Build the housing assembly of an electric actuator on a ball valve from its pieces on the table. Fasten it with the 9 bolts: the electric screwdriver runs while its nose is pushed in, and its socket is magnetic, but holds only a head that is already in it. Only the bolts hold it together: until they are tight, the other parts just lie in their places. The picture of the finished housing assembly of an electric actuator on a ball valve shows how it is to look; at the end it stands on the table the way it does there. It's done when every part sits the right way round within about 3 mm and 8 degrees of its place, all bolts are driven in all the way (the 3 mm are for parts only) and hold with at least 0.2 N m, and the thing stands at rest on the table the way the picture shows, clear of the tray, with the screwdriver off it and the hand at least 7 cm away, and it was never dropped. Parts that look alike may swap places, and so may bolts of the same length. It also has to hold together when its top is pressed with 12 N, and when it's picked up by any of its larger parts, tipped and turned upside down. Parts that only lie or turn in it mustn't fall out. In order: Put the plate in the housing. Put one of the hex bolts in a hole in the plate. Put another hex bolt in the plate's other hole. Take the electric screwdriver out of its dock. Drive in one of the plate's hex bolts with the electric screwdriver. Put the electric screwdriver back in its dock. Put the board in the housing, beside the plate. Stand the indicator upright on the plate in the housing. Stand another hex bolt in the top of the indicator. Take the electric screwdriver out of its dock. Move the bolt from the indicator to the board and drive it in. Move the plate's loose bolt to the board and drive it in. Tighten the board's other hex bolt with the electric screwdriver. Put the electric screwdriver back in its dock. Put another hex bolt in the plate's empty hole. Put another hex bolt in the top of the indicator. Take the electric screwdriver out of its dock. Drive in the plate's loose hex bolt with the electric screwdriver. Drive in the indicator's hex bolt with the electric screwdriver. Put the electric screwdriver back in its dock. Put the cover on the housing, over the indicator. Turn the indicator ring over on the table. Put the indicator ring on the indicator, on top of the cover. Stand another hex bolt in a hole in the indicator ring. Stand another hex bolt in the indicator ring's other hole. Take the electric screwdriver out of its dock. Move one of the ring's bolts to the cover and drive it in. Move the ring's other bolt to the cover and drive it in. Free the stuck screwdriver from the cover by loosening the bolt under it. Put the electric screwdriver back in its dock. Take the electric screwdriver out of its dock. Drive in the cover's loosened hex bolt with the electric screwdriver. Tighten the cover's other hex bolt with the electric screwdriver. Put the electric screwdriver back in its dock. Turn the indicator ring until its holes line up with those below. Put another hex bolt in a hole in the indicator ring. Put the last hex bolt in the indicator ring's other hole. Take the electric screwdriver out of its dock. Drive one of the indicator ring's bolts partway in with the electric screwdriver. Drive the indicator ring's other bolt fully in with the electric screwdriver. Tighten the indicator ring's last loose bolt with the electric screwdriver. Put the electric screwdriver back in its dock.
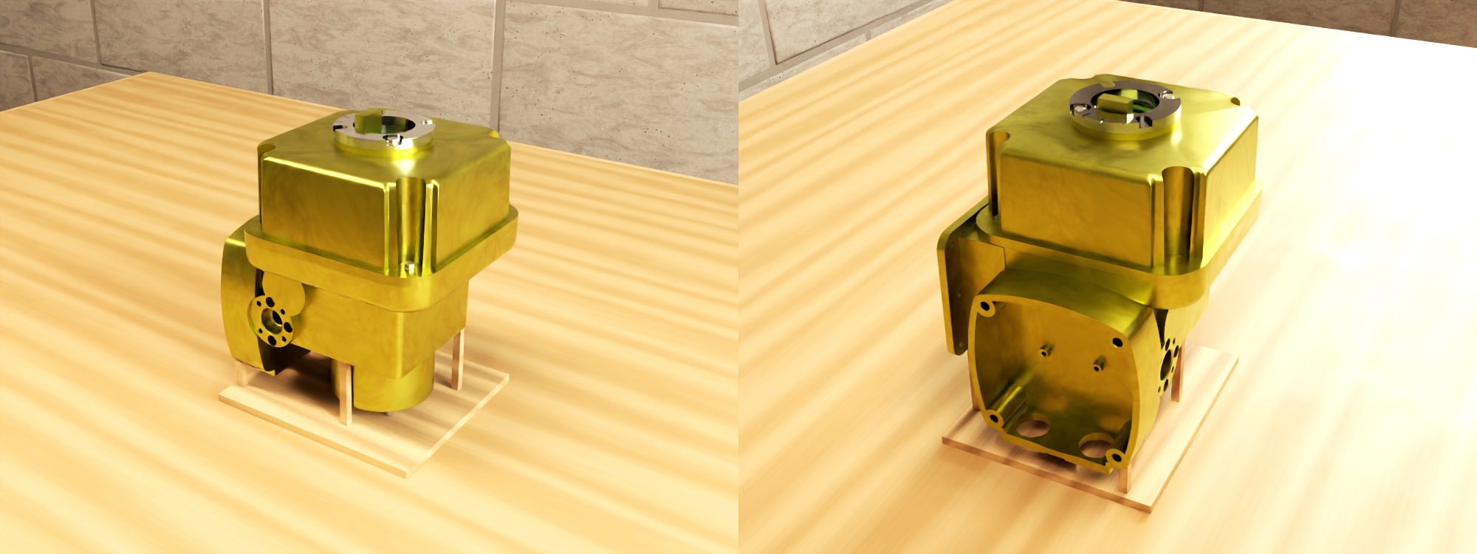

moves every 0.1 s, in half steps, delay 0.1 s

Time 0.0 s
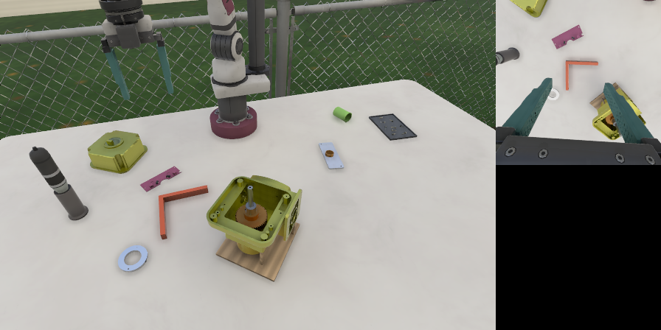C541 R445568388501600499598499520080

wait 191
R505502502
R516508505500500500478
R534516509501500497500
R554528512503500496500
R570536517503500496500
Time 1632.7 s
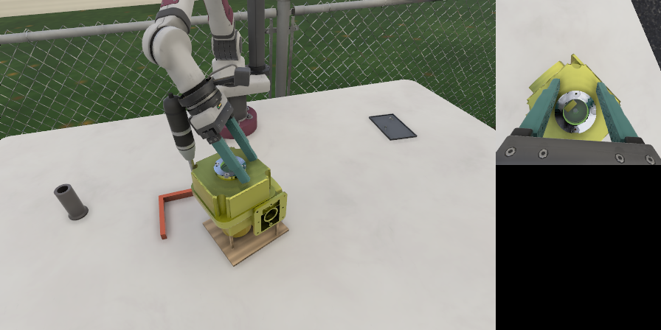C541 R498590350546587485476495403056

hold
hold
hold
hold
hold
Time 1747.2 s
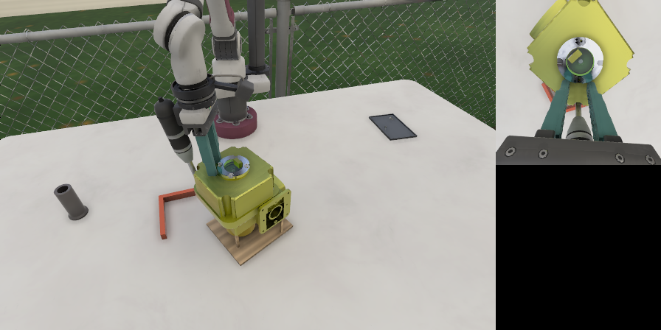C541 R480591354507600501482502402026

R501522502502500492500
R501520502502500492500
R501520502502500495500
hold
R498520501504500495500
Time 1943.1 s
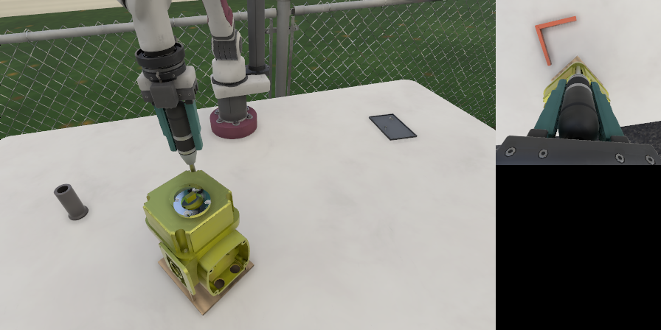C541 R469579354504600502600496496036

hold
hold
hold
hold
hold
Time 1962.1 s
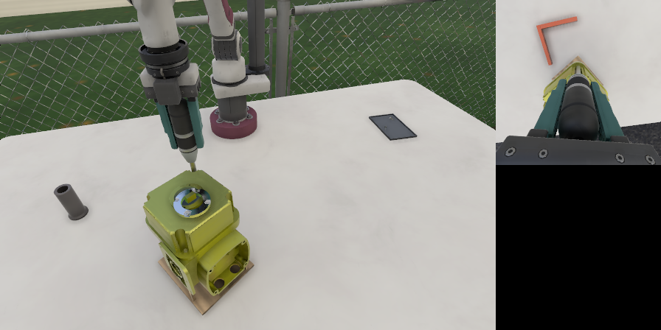C541 R470578354502600502600498497036

hold
hold
hold
hold
hold
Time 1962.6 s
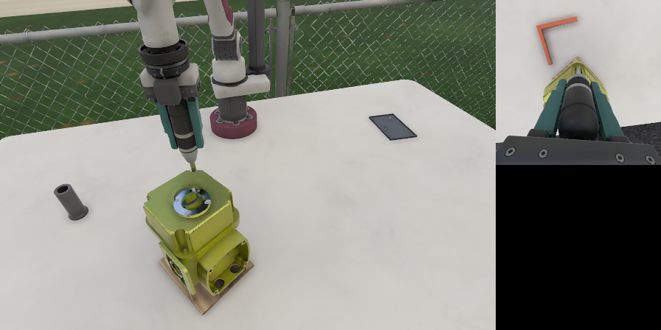C541 R470578354502600502600498497036

hold
hold
hold
hold
R500492500
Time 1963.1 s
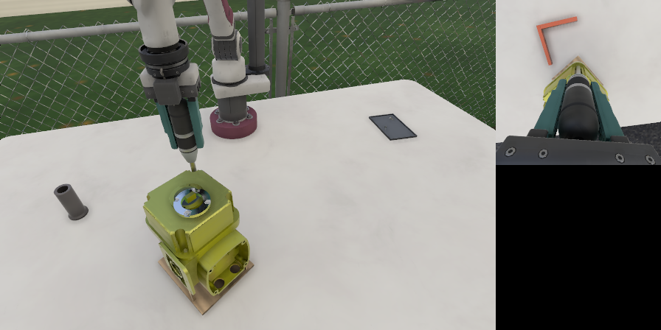C541 R469578354502600502600498497036

R500494500
R499494498501500502500
R499496498
hold
R499498498
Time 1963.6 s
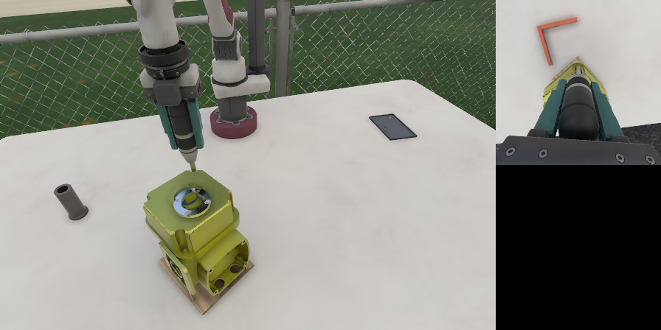C541 R470578354502600503600499497036

R499498498501500502500
hold
hold
hold
hold
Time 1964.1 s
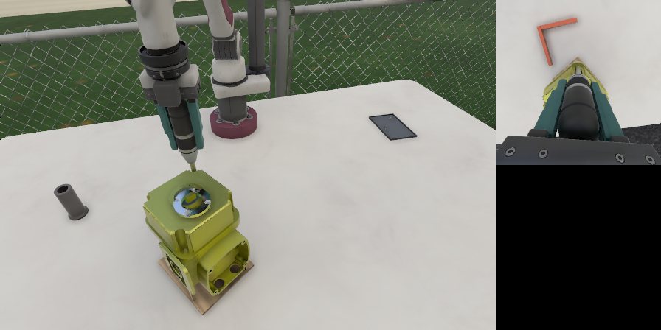C541 R470578354502600504600499497036

hold
hold
hold
hold
hold
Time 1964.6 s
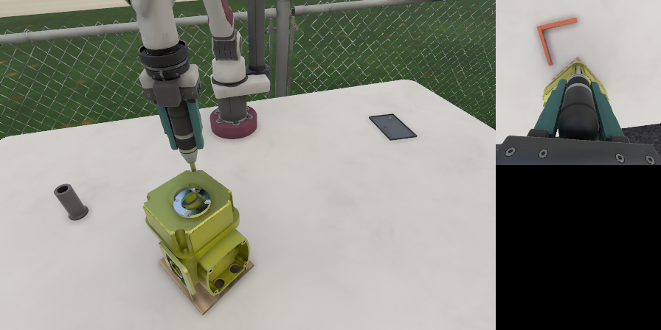C541 R470578354502600504600499497036

hold
hold
hold
hold
hold
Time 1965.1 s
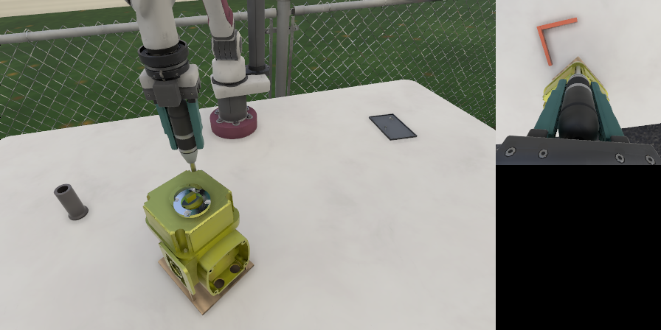C541 R470578354502600504600499497036

R500498500499500503514
R500498500499500503510
hold
hold
hold
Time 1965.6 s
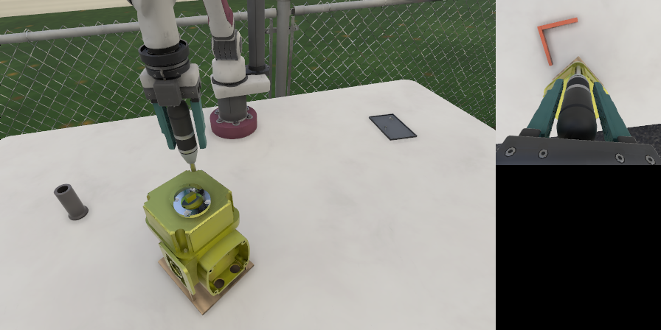C541 R470577354501600504600499496046

hold
hold
hold
hold
hold
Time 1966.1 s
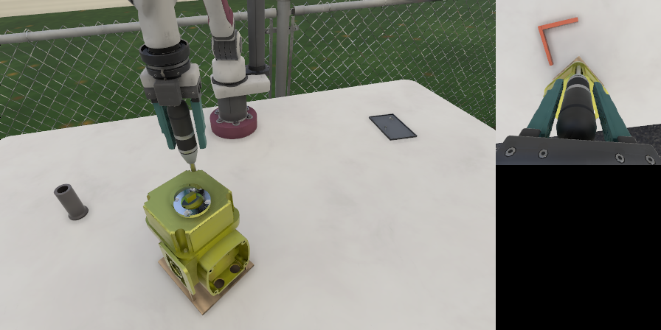C541 R470577354500600503600500497046

hold
hold
hold
hold
hold
